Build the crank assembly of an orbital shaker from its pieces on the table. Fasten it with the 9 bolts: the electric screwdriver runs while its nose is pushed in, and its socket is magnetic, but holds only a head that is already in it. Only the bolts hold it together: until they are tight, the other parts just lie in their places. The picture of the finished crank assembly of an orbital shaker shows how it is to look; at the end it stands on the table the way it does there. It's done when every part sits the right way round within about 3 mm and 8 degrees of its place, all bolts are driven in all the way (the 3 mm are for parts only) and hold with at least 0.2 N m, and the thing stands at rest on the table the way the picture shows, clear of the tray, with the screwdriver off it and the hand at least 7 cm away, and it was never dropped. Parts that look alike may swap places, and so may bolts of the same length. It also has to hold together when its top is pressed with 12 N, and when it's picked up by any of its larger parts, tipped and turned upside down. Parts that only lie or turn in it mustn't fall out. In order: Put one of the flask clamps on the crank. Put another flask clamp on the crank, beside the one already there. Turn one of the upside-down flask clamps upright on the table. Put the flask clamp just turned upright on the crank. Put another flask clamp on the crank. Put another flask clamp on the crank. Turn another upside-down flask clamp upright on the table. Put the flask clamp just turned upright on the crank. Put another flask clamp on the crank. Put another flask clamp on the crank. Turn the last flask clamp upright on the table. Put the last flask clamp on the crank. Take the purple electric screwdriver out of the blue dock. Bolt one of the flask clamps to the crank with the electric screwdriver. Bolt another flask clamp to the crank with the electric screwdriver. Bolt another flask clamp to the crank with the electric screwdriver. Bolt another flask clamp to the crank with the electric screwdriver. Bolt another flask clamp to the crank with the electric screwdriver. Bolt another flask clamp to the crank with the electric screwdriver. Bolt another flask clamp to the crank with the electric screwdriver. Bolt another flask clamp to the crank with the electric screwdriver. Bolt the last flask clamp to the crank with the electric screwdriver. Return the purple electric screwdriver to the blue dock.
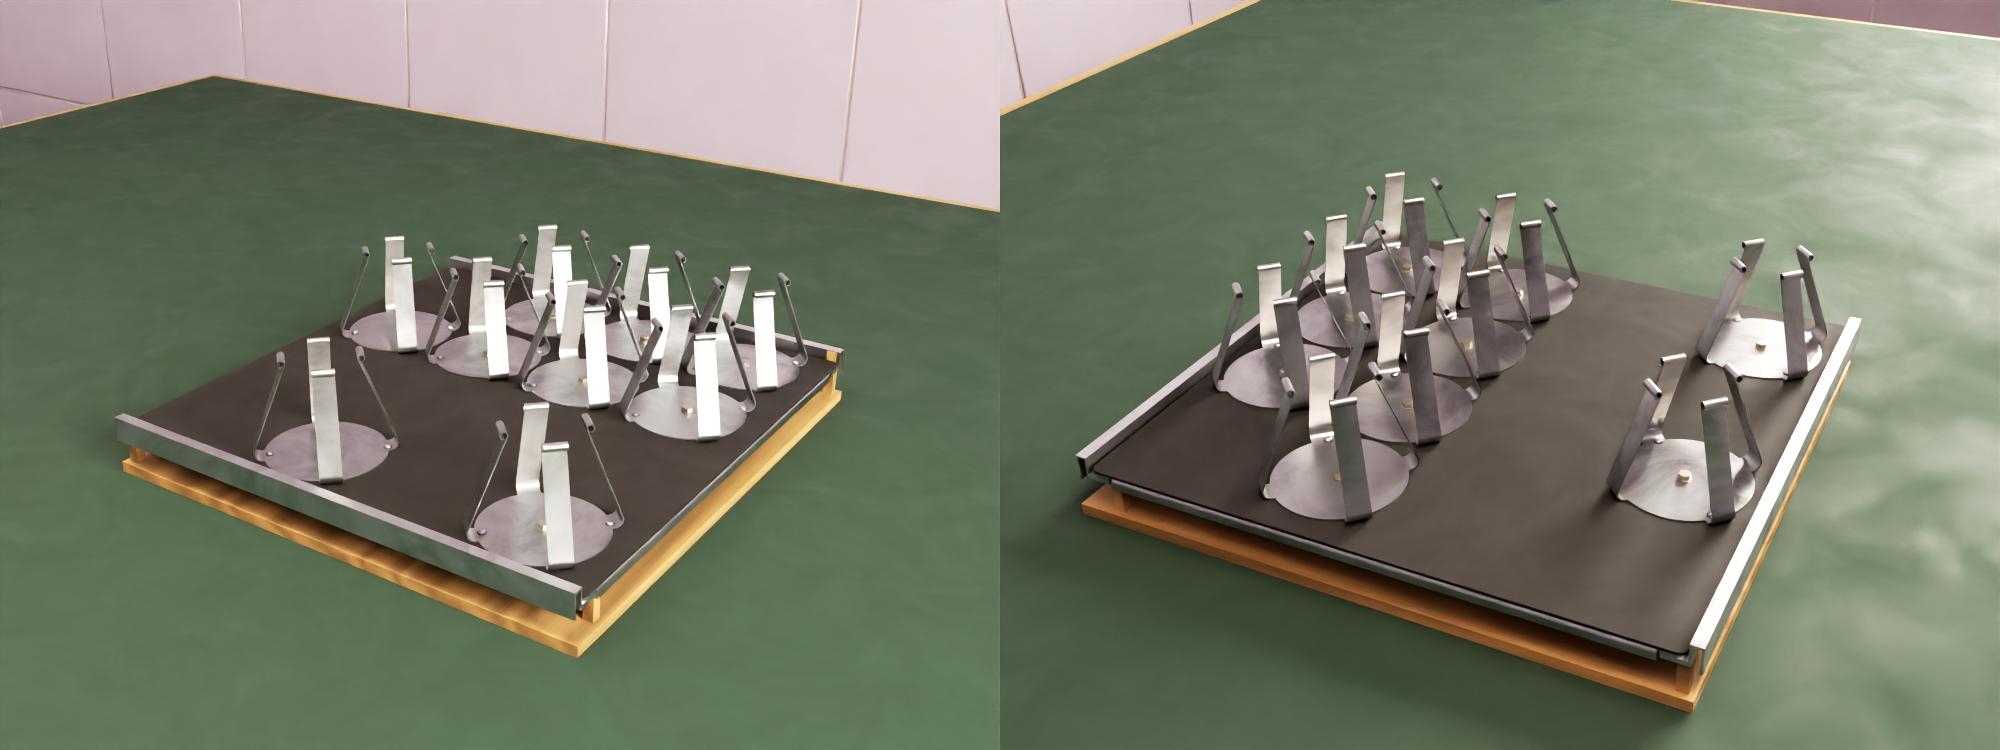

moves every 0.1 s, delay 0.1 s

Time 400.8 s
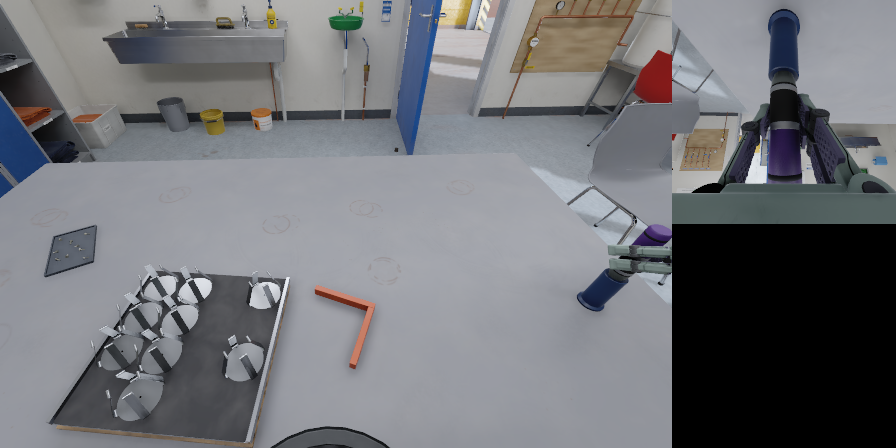C542 R635601339495571571400500493032e586588228

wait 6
R499498500
R499494500
R500485500
R500472499
R500463499
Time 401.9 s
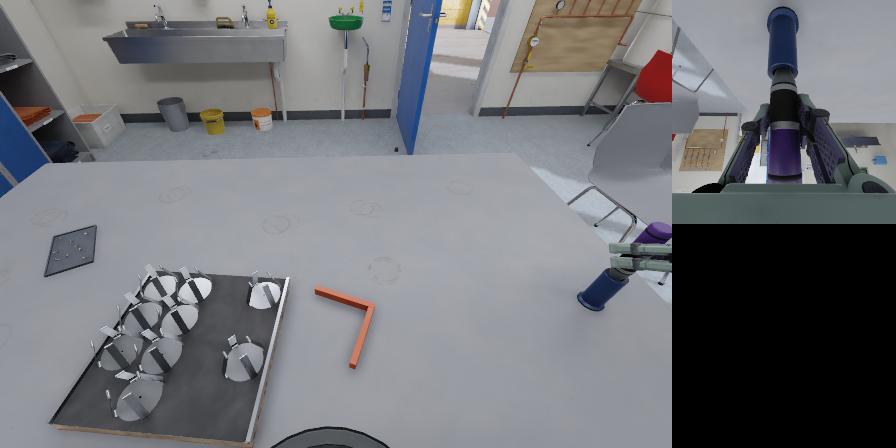C542 R635599339495571570400500493032e587586228

R500456500
R500454501
R500460500
R501467500
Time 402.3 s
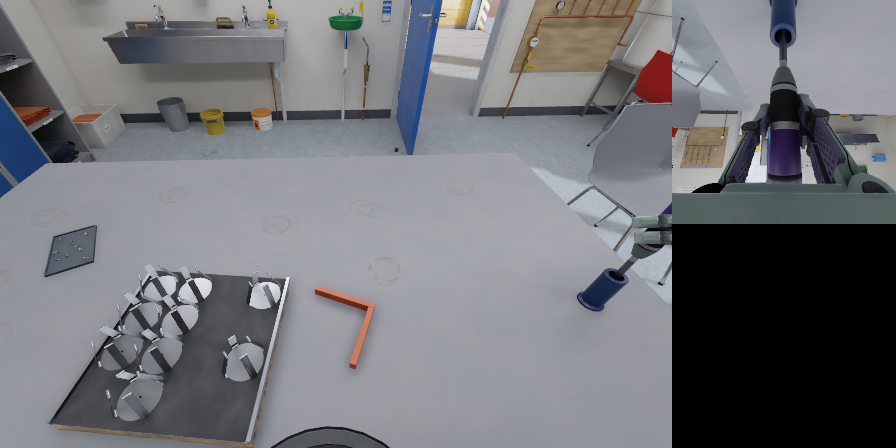C542 R635582339495571570400500493032e587576231

R500477500
R500487500
R500495500
hold
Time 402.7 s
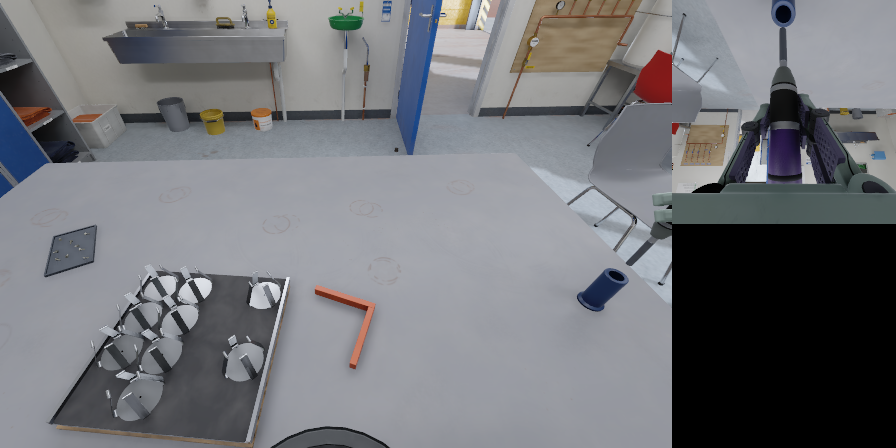C542 R635572339495571570400500493032e587570234

hold
hold
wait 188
B500501500
B499503499
